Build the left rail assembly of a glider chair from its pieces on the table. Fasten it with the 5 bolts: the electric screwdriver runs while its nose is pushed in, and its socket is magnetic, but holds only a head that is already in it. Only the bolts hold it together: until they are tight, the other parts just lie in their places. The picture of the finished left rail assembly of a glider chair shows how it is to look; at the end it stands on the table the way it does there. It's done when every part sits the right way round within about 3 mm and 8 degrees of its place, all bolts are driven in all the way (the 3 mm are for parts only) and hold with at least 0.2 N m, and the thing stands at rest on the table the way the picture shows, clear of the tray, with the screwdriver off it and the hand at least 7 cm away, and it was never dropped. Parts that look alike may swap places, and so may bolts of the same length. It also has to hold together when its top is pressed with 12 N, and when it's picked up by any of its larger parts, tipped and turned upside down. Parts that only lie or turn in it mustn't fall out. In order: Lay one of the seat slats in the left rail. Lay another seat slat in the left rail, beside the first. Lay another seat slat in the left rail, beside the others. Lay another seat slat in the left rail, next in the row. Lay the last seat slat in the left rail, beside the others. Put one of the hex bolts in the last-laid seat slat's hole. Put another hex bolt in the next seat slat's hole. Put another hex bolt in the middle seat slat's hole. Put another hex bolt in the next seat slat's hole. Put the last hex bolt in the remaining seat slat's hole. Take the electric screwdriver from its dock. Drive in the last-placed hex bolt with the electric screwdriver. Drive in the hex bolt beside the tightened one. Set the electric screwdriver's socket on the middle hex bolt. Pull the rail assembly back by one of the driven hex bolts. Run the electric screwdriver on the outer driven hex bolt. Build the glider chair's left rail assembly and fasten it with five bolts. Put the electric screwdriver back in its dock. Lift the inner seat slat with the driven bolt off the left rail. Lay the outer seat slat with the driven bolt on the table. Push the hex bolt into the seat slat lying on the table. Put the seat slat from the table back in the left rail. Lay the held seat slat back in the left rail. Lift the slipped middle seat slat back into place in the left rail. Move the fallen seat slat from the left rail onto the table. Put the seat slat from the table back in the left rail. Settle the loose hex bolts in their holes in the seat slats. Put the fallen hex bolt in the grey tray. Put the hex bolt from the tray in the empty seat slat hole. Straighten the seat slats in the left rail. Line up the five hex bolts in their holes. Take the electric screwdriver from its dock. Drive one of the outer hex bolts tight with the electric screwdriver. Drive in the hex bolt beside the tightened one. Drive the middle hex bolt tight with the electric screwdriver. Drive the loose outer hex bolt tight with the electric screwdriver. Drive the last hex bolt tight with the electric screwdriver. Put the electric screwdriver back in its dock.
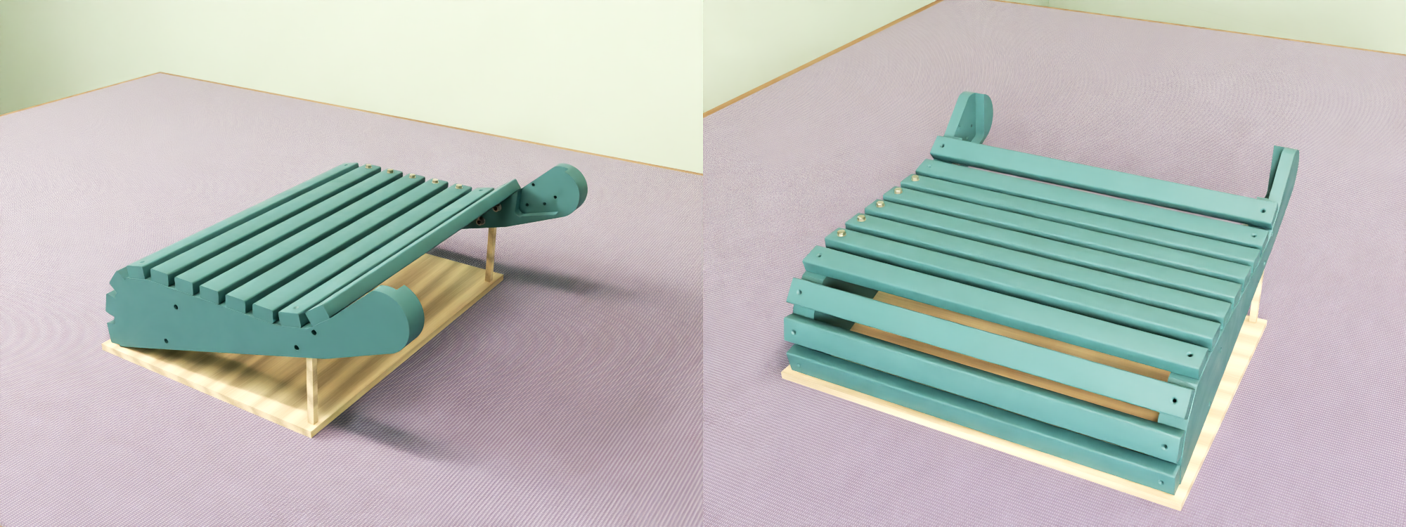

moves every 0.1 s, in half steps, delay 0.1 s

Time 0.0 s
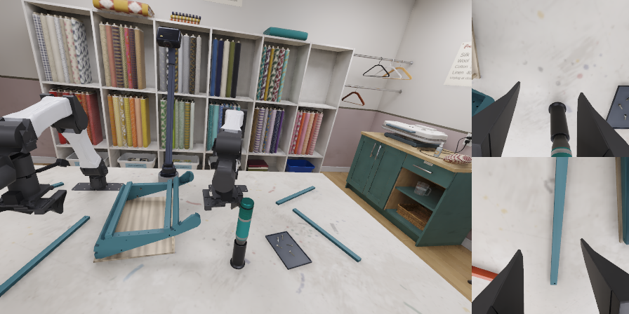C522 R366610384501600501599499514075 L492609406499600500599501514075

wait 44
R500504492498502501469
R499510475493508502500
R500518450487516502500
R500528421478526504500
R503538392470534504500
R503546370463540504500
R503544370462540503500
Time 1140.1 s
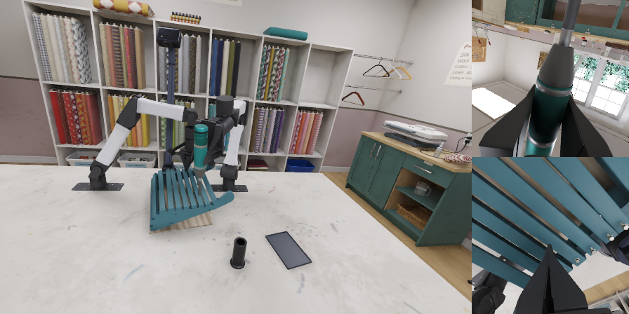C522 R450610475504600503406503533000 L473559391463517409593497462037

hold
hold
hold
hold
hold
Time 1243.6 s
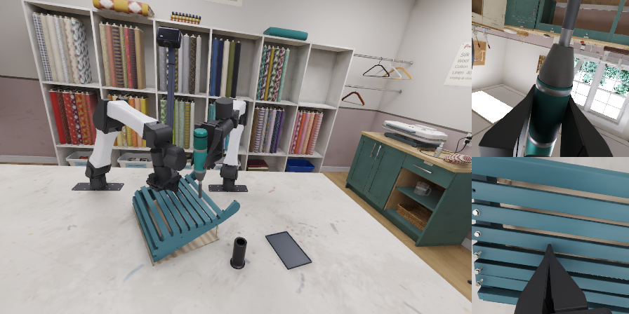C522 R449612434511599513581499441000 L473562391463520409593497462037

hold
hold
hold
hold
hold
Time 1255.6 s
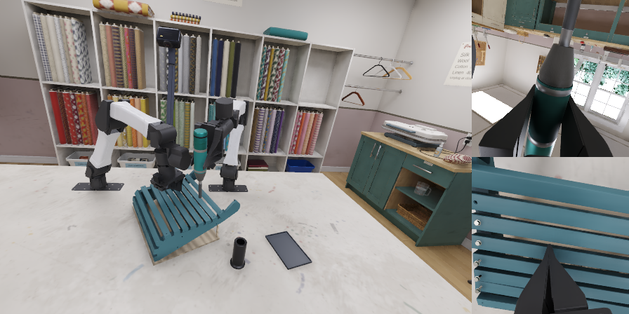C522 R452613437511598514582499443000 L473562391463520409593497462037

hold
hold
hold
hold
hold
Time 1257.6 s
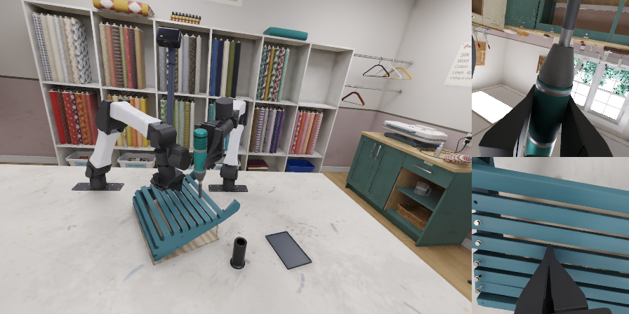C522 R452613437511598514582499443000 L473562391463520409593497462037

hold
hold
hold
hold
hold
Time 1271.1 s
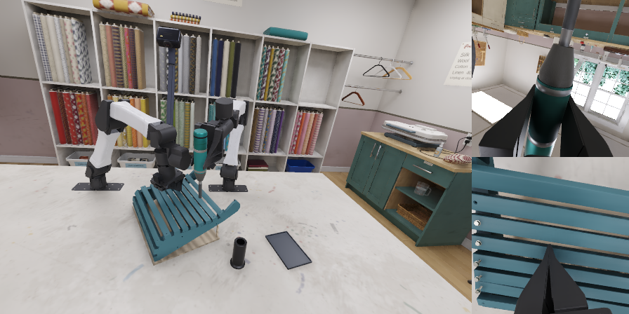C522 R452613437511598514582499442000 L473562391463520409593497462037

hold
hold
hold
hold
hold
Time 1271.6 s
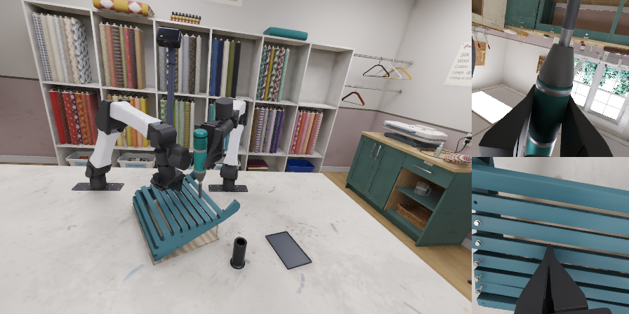C522 R452613437511598514582499442000 L473562391463520409593497462037

hold
hold
L498408493467500507500
L498398493465500506500
L498392493462500508500
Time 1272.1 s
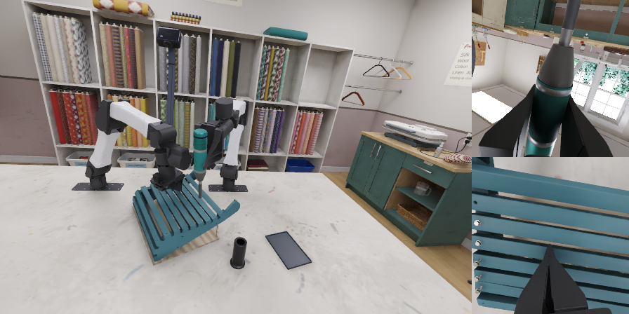C522 R452613437511598514582499442000 L473562391463520409593497462037

hold
hold
hold
hold
hold
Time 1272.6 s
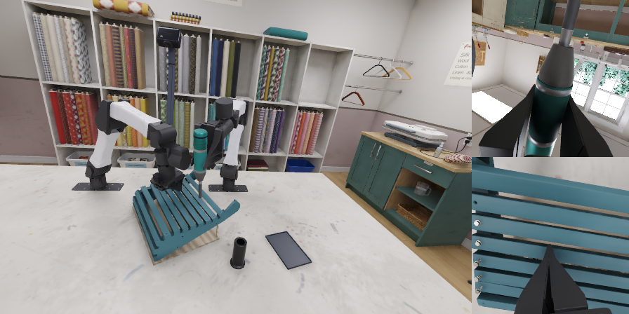C522 R452613437511598514582499442000 L473562391463520409593497462037

hold
hold
hold
hold
hold
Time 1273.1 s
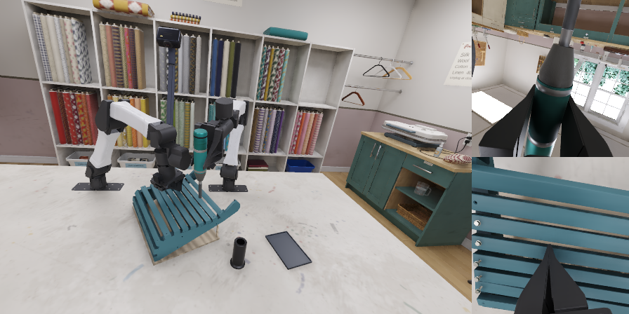C522 R452613437511598514582499442000 L473562391463520409593497462037

hold
hold
hold
hold
hold
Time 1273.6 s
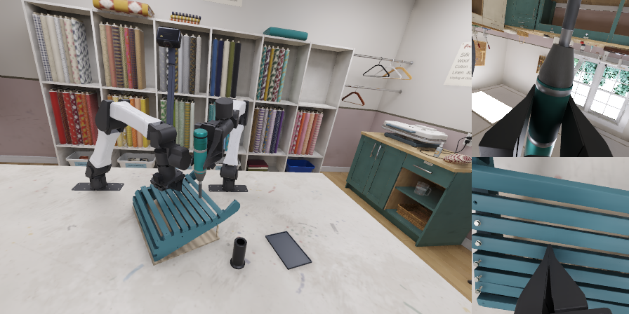C522 R452613437511598514582499442000 L473562391463520409593497462037

hold
hold
hold
hold
hold
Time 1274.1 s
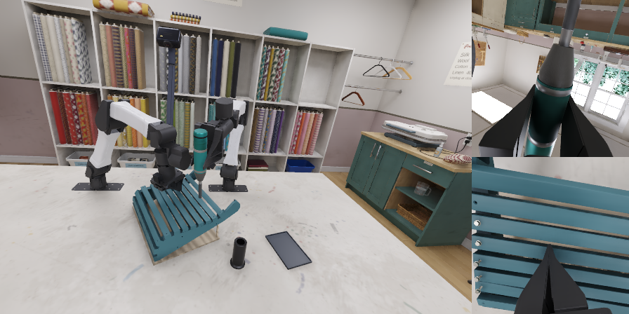C522 R452613437511598514582499442000 L473562391463520409593497462037

hold
hold
hold
hold
hold
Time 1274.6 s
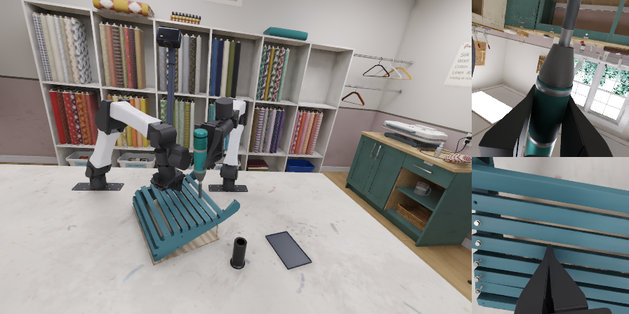C522 R452613437511598514582499442000 L473562391463520409593497462037

hold
hold
hold
hold
hold
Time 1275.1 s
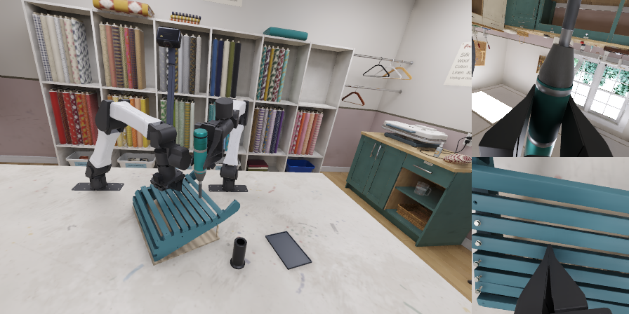C522 R452613437511598514582499442000 L473562391463520409593497462037

hold
hold
hold
hold
hold
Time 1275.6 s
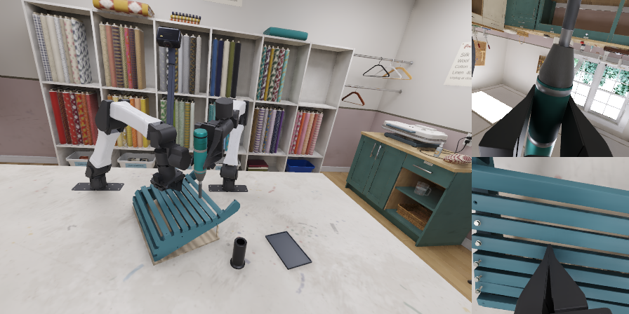C522 R452613437511598514582499442000 L473562391463520409593497462037

hold
hold
hold
hold
hold
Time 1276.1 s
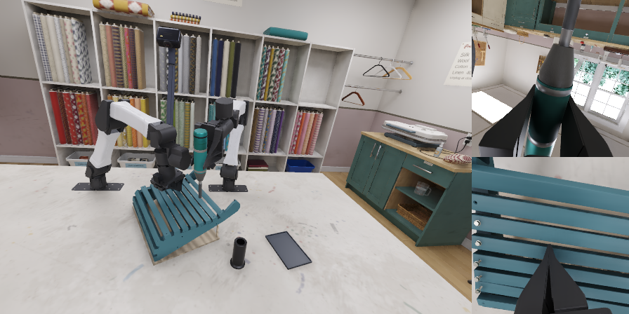C522 R452613437511598514582499442000 L473562391463520409593497462037

hold
hold
hold
hold
hold
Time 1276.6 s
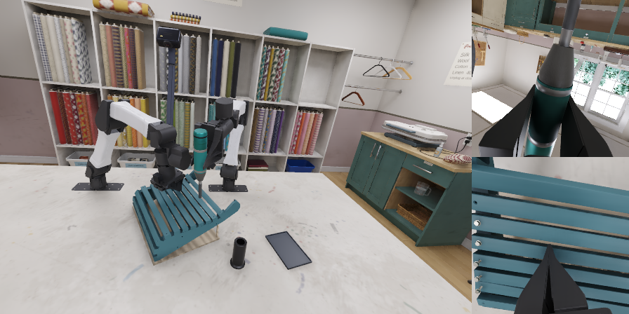C522 R452613437511598514582499442000 L473562391463520409593497462037

hold
hold
hold
hold
hold
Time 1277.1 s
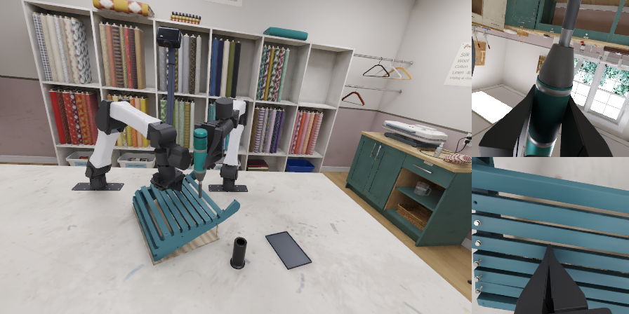C522 R452613437511598514582499442000 L473562391463520409593497462037

hold
hold
hold
hold
hold
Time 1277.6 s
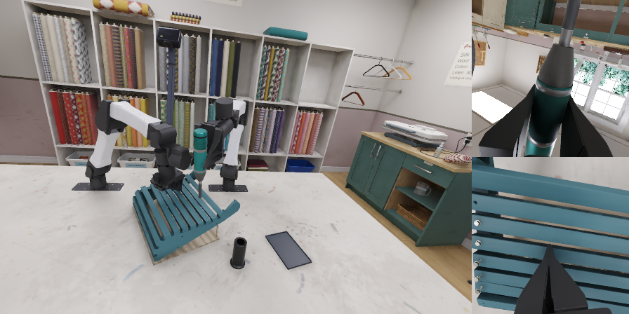C522 R452613437511598514582499442000 L473562391463520409593497462037

hold
hold
hold
L499394496
L510390501460494509500
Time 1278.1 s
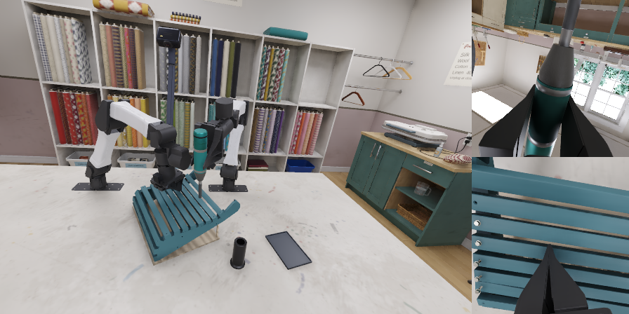C522 R452613437511598514582499442000 L473562391463520409593497462037

L524380511457488512500
L543360523450480514500
L559338540441472516500
L573320555436464521500
L580310567431460521500
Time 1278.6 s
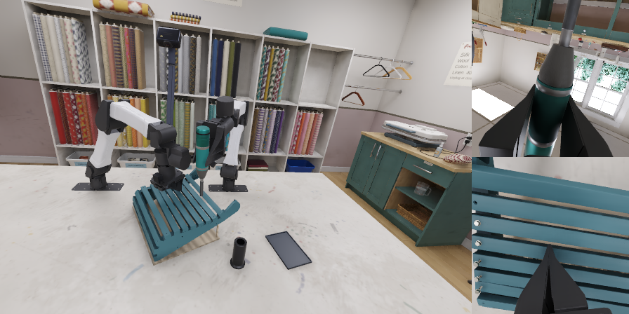C522 R452613437511598514582499442000 L476559393467516407594497466037

L575308576430462525500
L566314586430464525500
L562322595431466528500
L555332604433468528500
L551340611435472531500
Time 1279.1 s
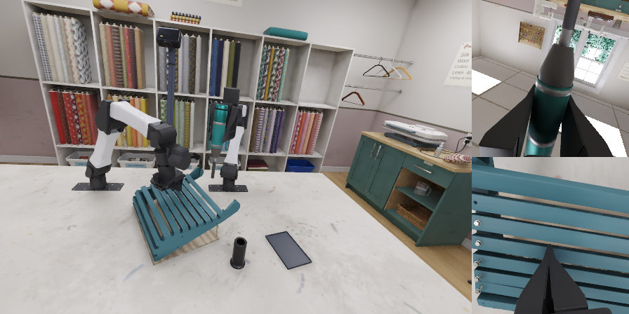C522 R452613437511598514582499442000 L486543404483497401599498483037

L545346617436476533500
L540352625437482538500
L533360629438488540500
L524368632441496545500
L515376632446506549500
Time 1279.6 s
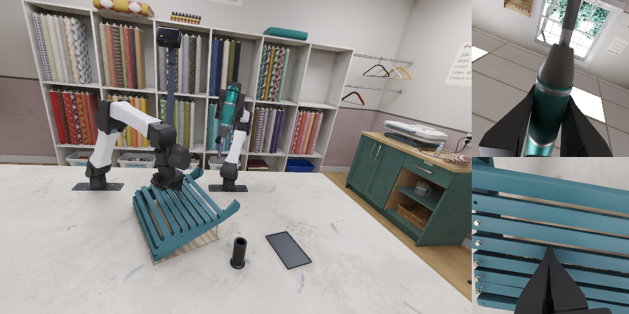C522 R452613437511598514582499442000 L491530420495478403600506494037

L507388625452518550500
L503400618458526550500
L499412604465534548500
L489428588473540542500
L476444568483544537500
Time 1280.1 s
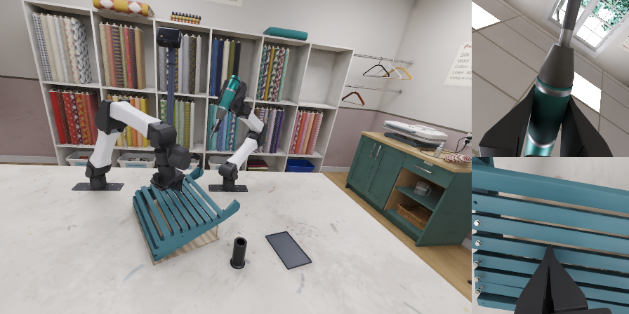C522 R452613437511598514582499442000 L487522438487463408595521478037

L461458555491546531500
L437470550497552524500
L416484550501556519500
L404494551504556514500
L405506547505550510500
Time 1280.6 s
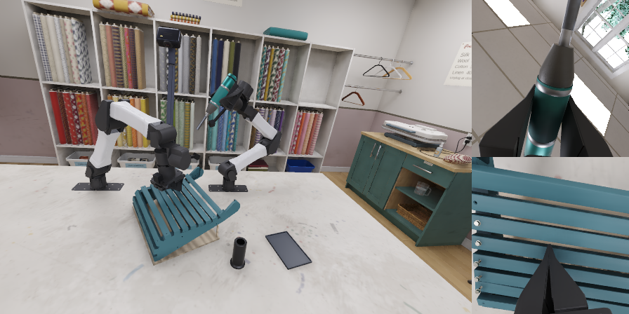C522 R452613437511598514582499442000 L477521447465461415583529453037

L417512540509538511500
L430512533511528514500
L431520536513528514500
L430530538515526513500
L434544533516520509500
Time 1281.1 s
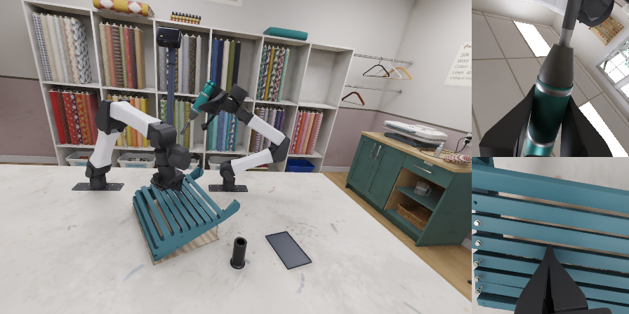C522 R452613437511598514582499442000 L459530454440471425570526434037

L440554528517514507500
L452562515517504507500
L468568503517494507500
L487568486518482509500
L504564472517476513500
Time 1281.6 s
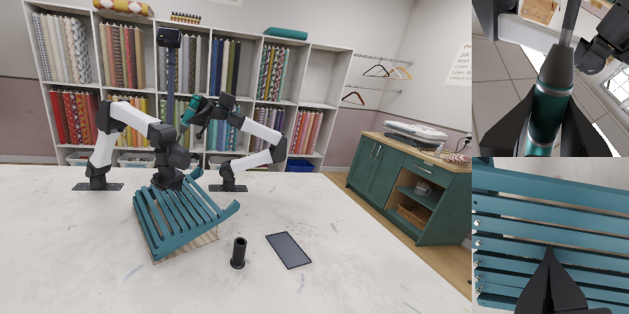C522 R452613437511598514582499442000 L448547458432484428568522430037

L508556467514472515500
L508546465513472514500
L502528471510476515500
L493510481506482514500
L485496487504488516500
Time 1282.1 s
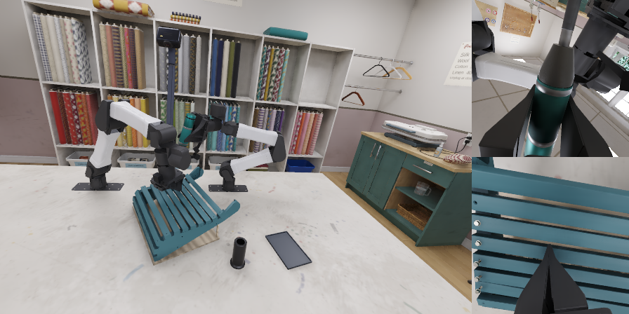C522 R452613437511598514582499442000 L447566454441496420579517441037

L481490492504492516500
L479488494502494515500
L481486494502494513500
L483482495502496515500
L485476494501496517500
